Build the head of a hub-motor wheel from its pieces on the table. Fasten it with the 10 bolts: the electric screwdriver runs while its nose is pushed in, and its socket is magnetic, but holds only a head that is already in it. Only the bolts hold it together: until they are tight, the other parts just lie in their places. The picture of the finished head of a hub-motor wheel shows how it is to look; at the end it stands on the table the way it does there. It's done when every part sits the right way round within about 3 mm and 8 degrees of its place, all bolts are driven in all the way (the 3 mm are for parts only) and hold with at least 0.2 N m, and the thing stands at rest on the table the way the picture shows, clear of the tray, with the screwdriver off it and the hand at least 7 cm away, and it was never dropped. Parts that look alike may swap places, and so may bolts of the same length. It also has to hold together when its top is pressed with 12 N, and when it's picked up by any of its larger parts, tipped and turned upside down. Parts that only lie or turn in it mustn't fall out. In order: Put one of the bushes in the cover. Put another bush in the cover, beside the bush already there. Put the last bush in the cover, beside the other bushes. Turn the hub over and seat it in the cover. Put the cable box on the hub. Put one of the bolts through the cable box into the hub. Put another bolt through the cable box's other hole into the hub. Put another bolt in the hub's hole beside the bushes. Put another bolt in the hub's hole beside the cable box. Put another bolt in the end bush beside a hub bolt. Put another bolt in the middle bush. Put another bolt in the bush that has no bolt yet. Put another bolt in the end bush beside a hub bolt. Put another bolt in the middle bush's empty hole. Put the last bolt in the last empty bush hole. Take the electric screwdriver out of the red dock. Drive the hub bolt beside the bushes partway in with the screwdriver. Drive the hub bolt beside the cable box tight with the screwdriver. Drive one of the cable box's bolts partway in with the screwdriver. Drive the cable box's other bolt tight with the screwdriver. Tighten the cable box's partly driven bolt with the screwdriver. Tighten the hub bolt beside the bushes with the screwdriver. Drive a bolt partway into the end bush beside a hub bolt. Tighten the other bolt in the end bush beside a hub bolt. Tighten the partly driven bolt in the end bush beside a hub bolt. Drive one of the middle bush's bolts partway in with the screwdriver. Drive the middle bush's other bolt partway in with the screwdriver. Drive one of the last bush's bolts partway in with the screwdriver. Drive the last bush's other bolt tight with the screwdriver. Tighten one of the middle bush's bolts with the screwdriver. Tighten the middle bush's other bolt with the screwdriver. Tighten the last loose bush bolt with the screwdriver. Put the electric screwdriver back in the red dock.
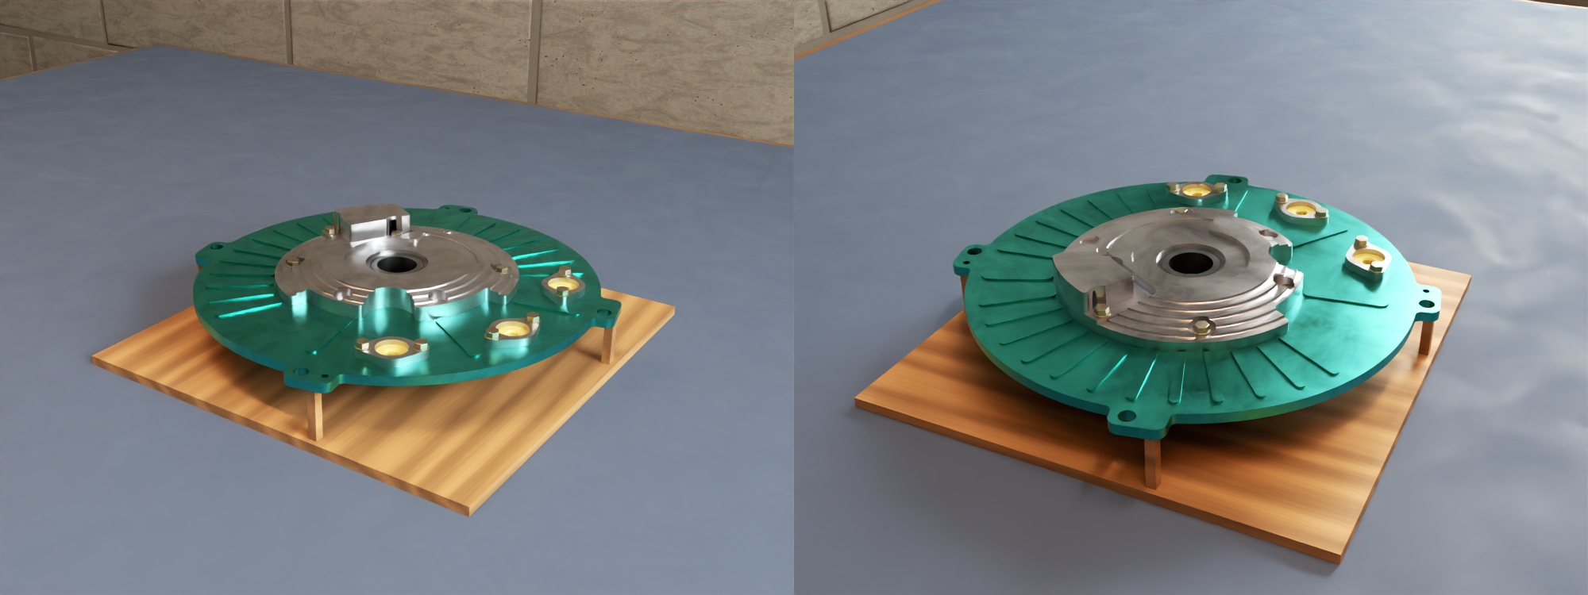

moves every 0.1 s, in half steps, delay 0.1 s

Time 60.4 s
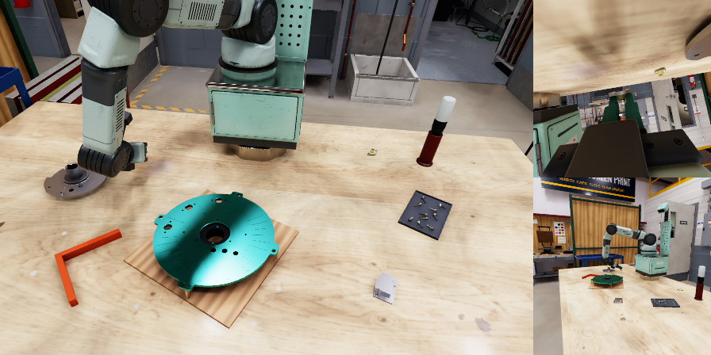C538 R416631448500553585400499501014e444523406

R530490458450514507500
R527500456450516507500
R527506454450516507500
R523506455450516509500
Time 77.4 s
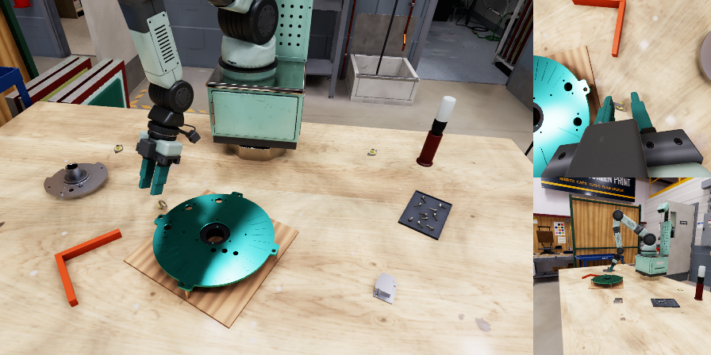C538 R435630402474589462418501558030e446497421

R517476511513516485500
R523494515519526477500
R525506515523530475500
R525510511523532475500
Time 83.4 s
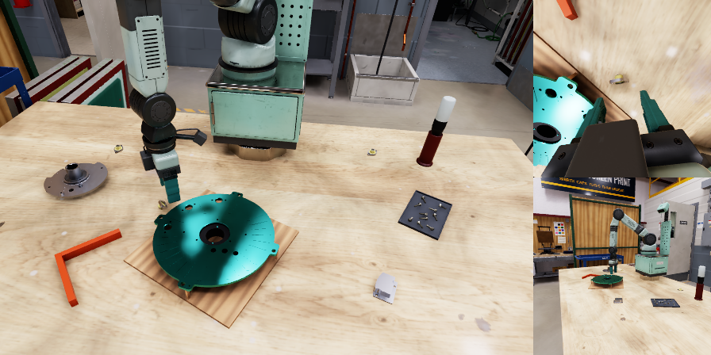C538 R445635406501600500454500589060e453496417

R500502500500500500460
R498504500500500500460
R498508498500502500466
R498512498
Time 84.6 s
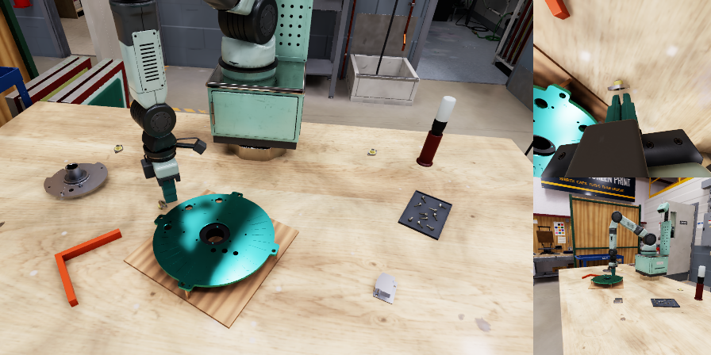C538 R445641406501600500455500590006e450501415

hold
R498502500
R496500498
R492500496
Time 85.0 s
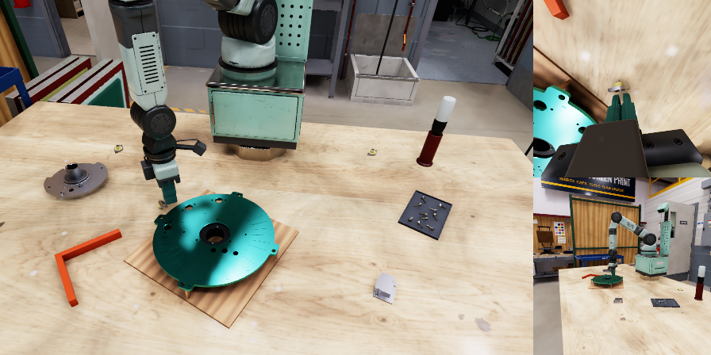C538 R444642406501600500455500590006e449502415

R492498494
R492500496
R492500496
R492500496
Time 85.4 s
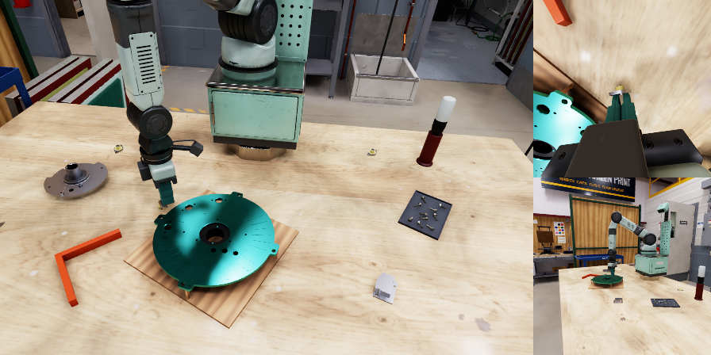C538 R442642405501600500455500590006e449502415

R492500496
R492500496
R494500494
R494496496500500500540
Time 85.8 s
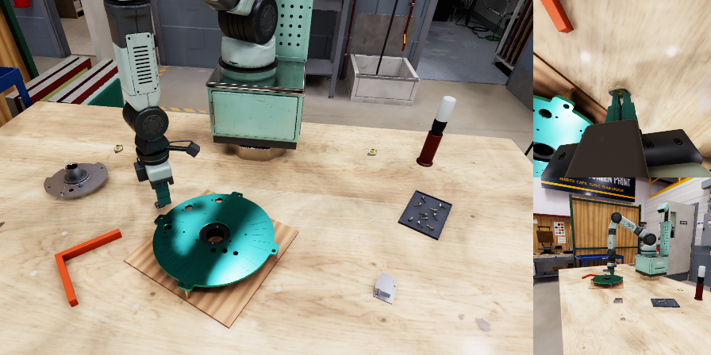C538 R441642404501600500455500590006e448502415

R498486498500500500540
R502478500500500500540
R504476500500500500540
R504476502
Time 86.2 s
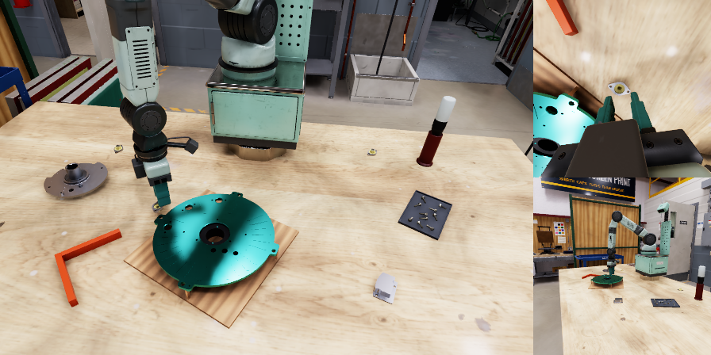C538 R441638404501600500455500590037e450500416

R504476504
R502480502
R502490500
hold
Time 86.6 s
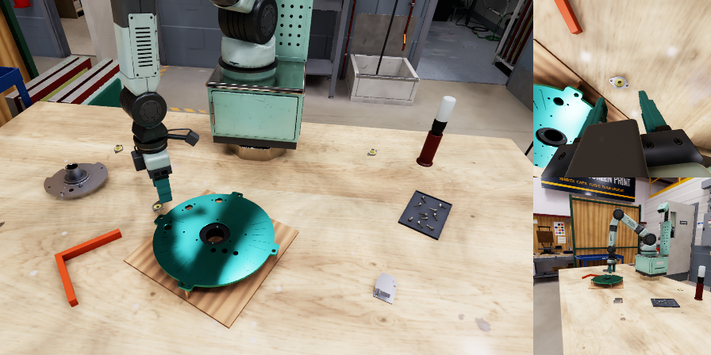C538 R441634404501600500455500590056e452495418

R500500500
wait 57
R500496500500500500484
R500486500500496500500
R498476500500490500500
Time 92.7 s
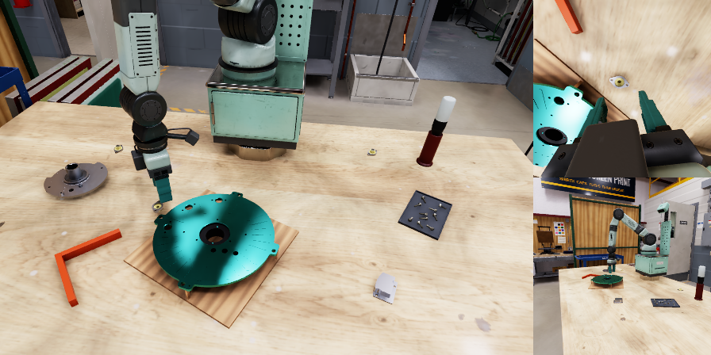C538 R441633404501600500455500590056e453495418

R494468500500480500500
R492464496500468500500
R488476493500458500500
R485498489500454500500
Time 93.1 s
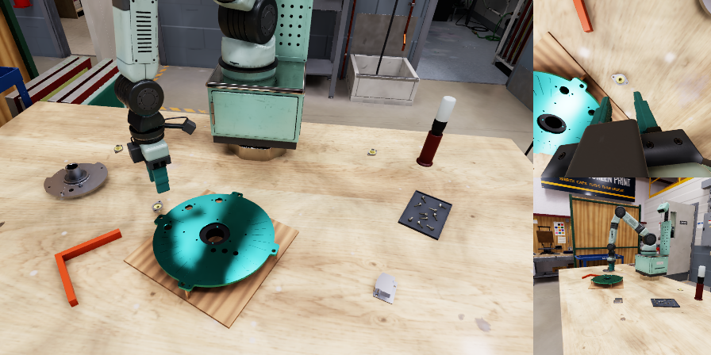C538 R440627404501600500443500582040e455490422

R485528489500460500500
R487548489500470500500
R492556492500480500500
R496554496500490500500
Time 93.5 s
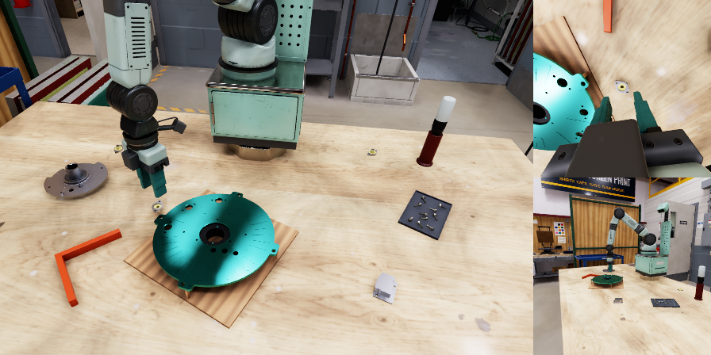C538 R437632402501600500421501561040e450494420

R498546498
R500534500
R500522500
R500514500
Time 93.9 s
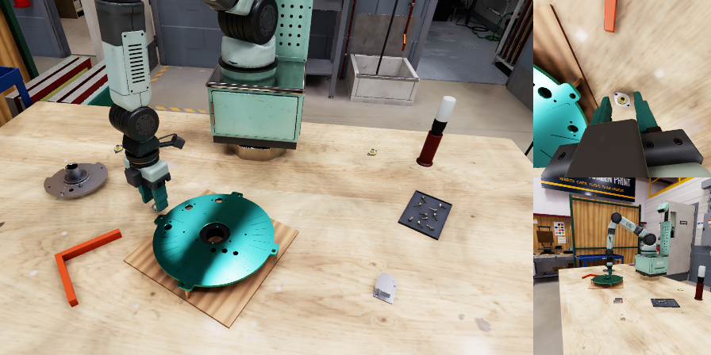C538 R437642401501600501418501558040e446503416

R500508500
hold
hold
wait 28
R500500500500498500460
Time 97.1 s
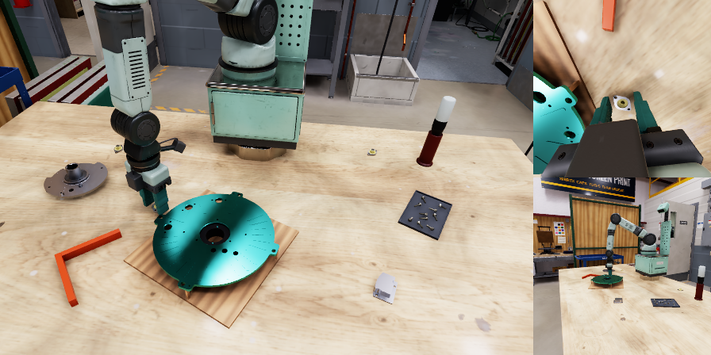C538 R436643401501600500418501558040e446505415

hold
hold
hold
hold
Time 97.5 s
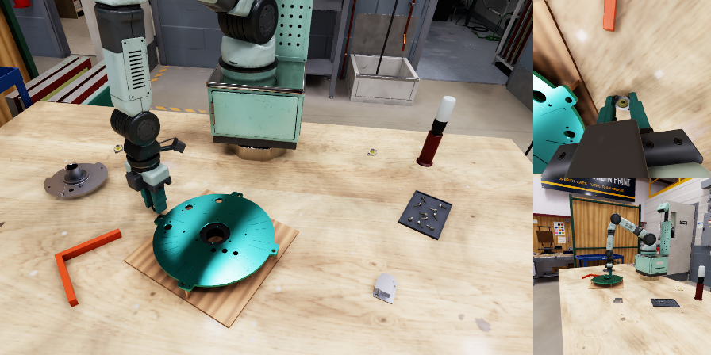C538 R436643401501600500418501557026e446505415

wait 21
R500490500
R500476500
R502454498
R504432494
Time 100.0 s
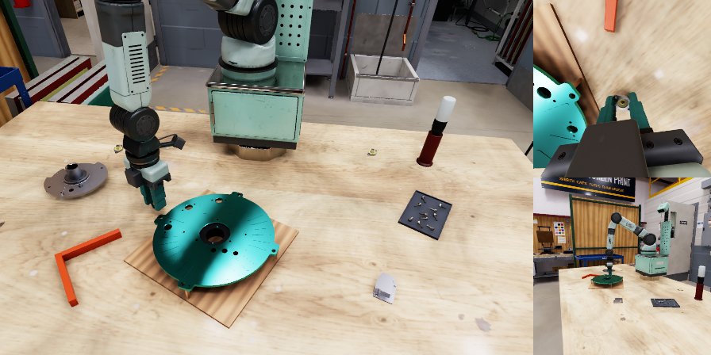C538 R437640401501600500418501557025e446502416

R511414489502502500500
R519406483
R532428458500506500500
R544470433500510500500
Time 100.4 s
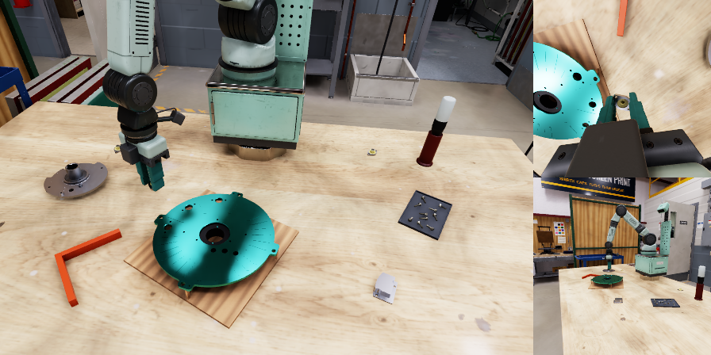C538 R439621398501600501419500558025e456488423

R543496421500508500500
R536510424500506500500
R524528440500506500500
R517542457
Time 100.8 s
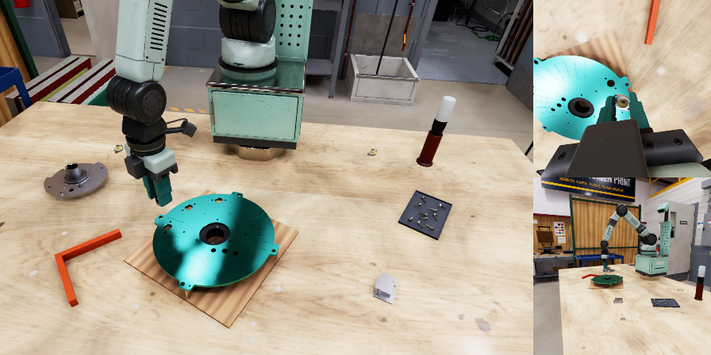C538 R448621382501600501422500563025e466489417

R508544473498502500500
R503538486
R502528494
R500518498
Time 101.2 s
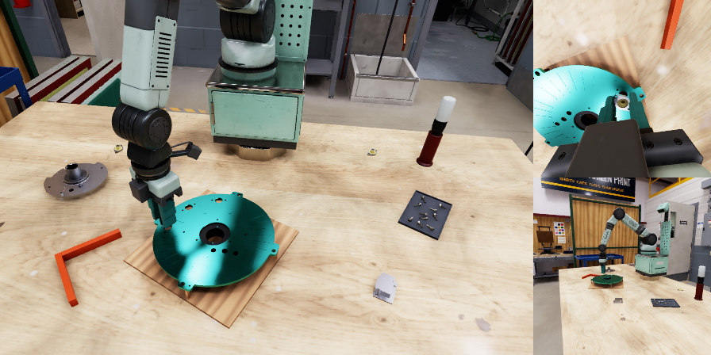C538 R450630377501600501423500564025e466497410

R500510500
hold
hold
hold
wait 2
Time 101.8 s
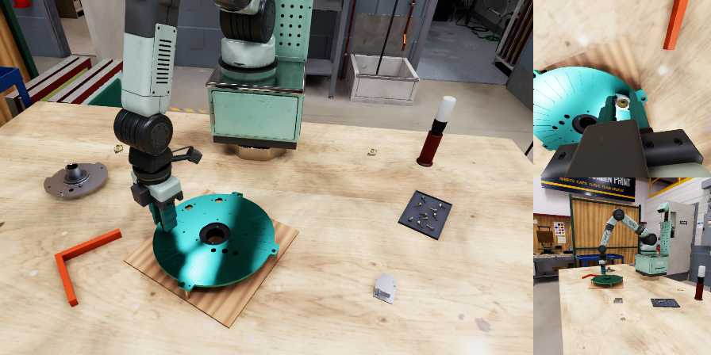C538 R450632377500600501423500564025e466499409

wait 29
R500500502500502500500
R498504502
R498506502
R500508500
R500508500
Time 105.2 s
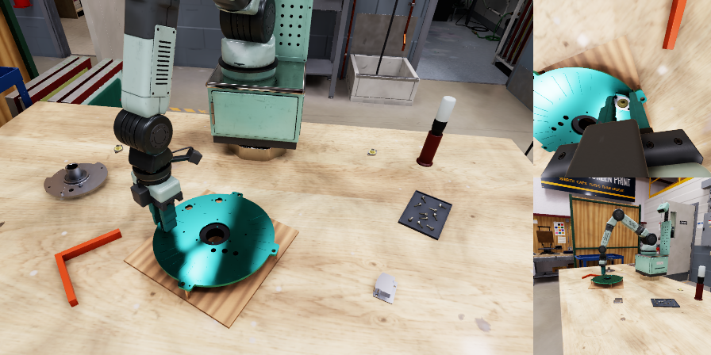C538 R449632377500600501424500565025e466500408

R500508500
R500508500
R500508500
R500506500
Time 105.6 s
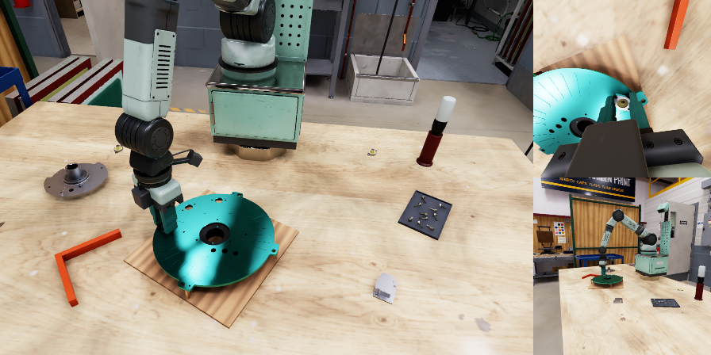C538 R449634377500600501424500565025e465501408

R500504500
R500504500
R500504500
hold
R500500500
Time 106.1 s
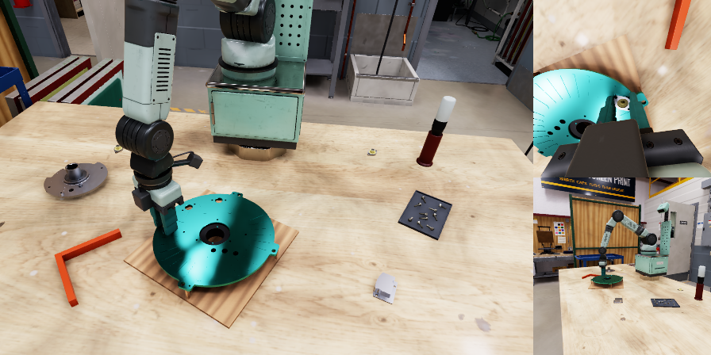C538 R449635377500600501424500565025e465502407

hold
hold
hold
hold
hold
hold
hold
hold
hold
R500500500500500500514
R500500500500500500506
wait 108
R500496500
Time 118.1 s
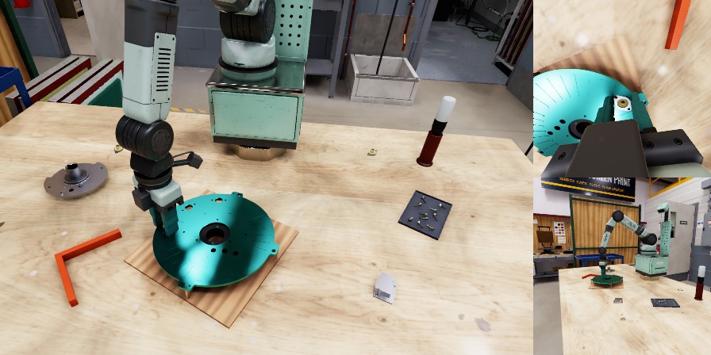C538 R449635377500600501424500565031e465502407

R500484500
R496472508502504498533
R482468531510514491500
R463472556515524485500
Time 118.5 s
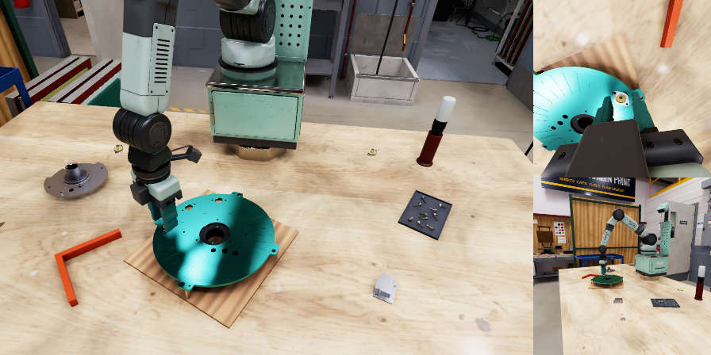C538 R449631379502600502426500567041e465499409

R450486575519532481500
R443496588521538477500
R443504594520540473500
R445504591518538471500
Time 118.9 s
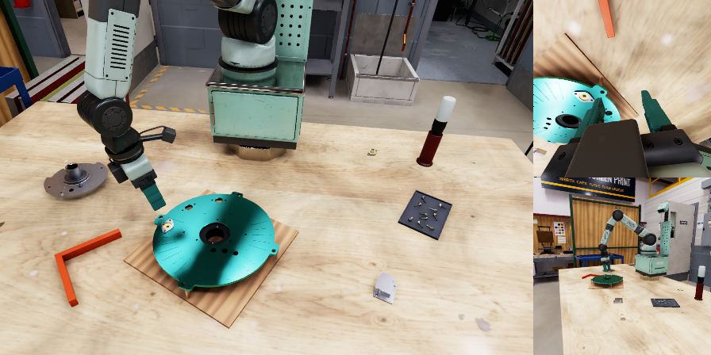C538 R438628396519597513445500583064e453497416

R443504590516538469500
R443504586512538469500
R441506590510538469500
R443504586508538469500
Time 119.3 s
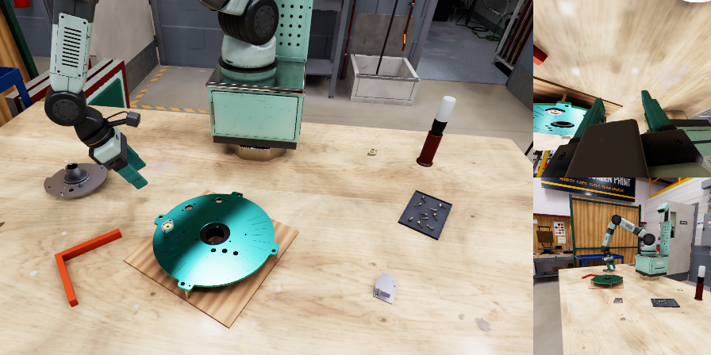C538 R426628415545588513471500596064e433503426

R441502586508538467500
R443502582504538466500
R443502580502538468500
R441502580500538468500
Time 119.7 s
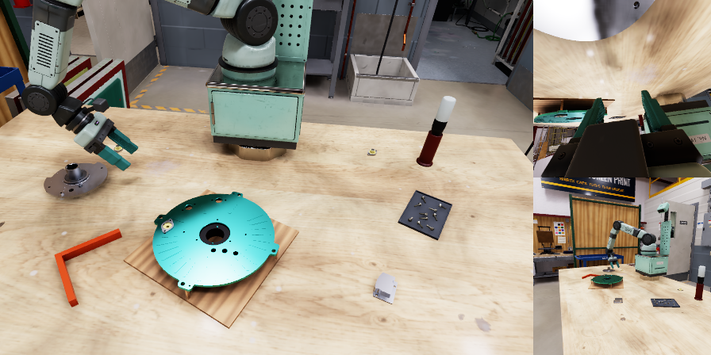C538 R413629433568573500500500600064e416514441

R443500582496538468500
R447500579494536468500
R452500575492534470500
R458502569492532474500
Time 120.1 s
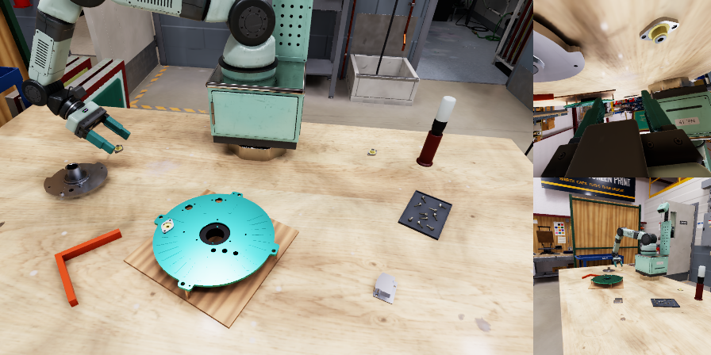C538 R401629451580555477528499596064e403528460

R465506558493526478500
R471510546493522482500
R480516531493516488500
R489522519496510492500
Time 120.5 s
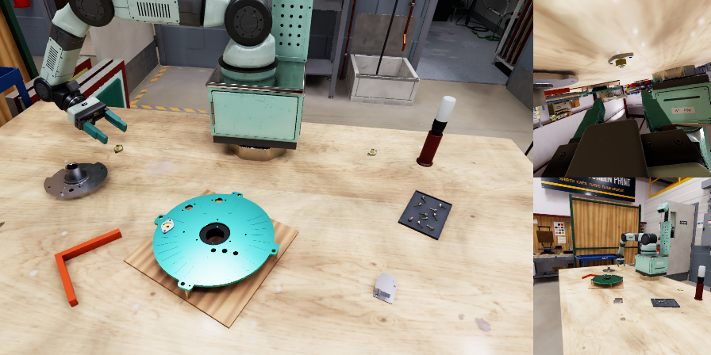C538 R394630463581541459546499589064e398543477

R496522508
R498516500
hold
R500502500
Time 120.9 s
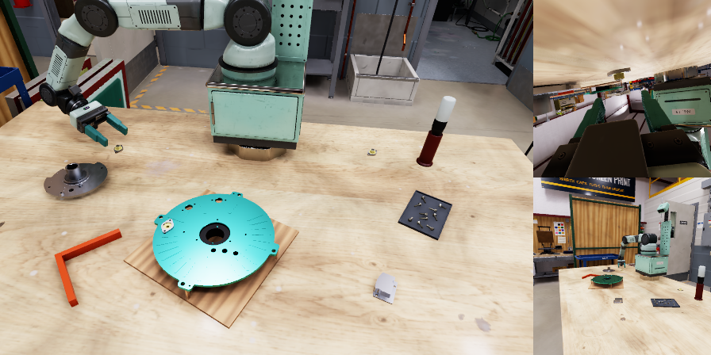C538 R393634464581538456548499588064e398550481

hold
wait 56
R500500500500500500462
R500502500500504500500
R498506502500506500500
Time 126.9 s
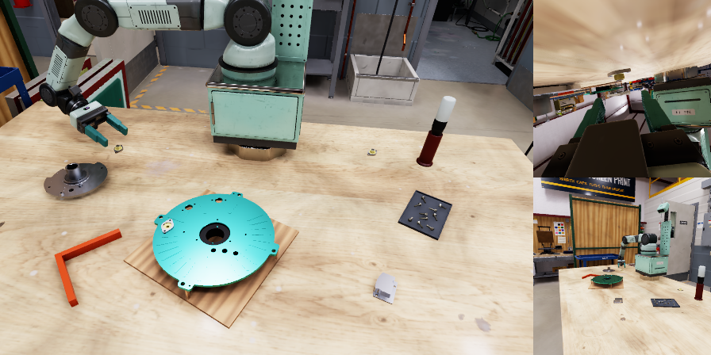C538 R393634464581538456548499588057e398550481

R496510504500508500500
R496510502500508500500
R498510502500508500500
R498508502500508500500
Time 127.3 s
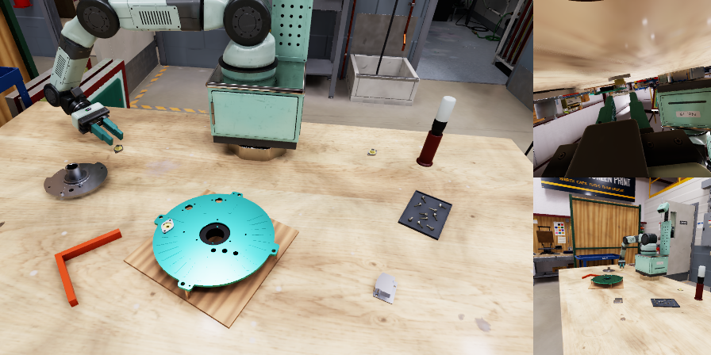C538 R392636465578538451553499585026e398552483

R498510502500510500500
R498510502500510500500
R498510502
R498510500
